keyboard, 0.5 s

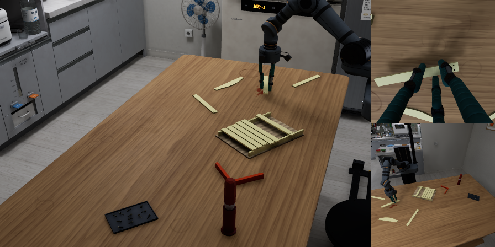R 384 895 1950, 0 100 0, 36 0 -93, 36. Base. Camera 945, -1 49 87, 100 2 0

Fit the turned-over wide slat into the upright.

> a7 r29 s68 q7 x5
